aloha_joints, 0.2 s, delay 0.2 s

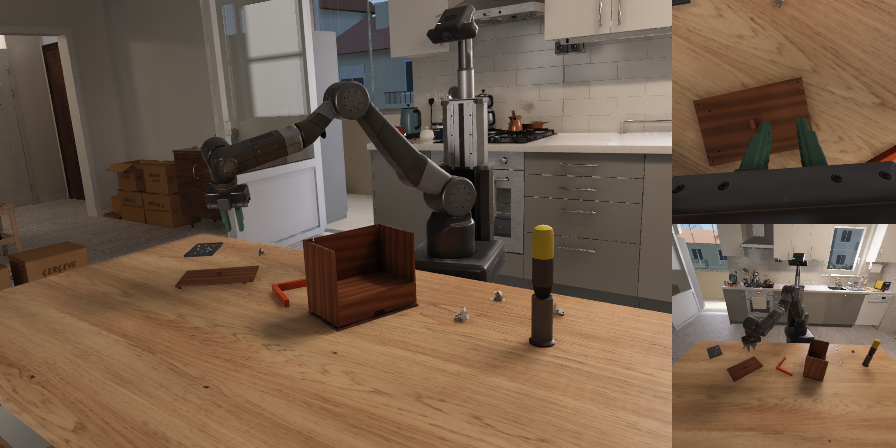R joints 41 53 50 -16 87 -59, 448 -506 152, -29 -11 -95, -34 94 0, 26. Torso joints 355. Base. Camera 1688 466 503, -86 -45 -23, -45 89 -7
[0.719, 0.922, 0.866, -0.281, 1.519, -1.029, 0.24, 0.355, 0.000, 0.000, 0.000]

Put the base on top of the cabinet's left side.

[0.693, 1.133, 0.650, -0.368, 1.537, -1.093, 0.24, 0.355, 0.000, 0.000, 0.000]
